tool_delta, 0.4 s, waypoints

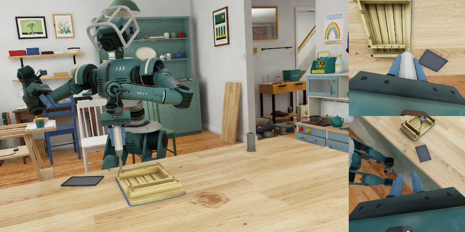R -590 143 1447, 58 77 -26, -23 -15 -96, 24. L -241 281 1177, 0 100 0, -99 0 -12, 30. Base. Camera 447, -1 16 99, 100 8 0

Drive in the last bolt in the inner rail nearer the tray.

R500501500 L500500507500500500470 B500500500
